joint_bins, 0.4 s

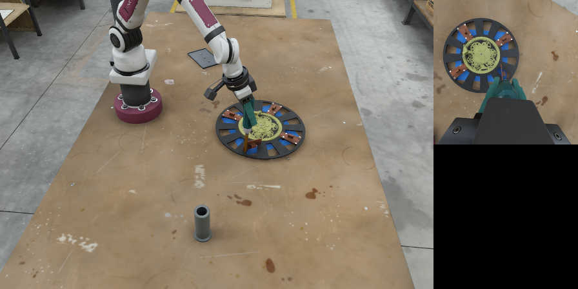R joints 34 28 102 13 48 -89, 408 -192 911, 31 14 -94, 41 -91 0, 28. Camera 385 -996 1563, -7 72 -69, 100 10 0

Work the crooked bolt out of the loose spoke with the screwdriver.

128 127 128 127 129 129 0
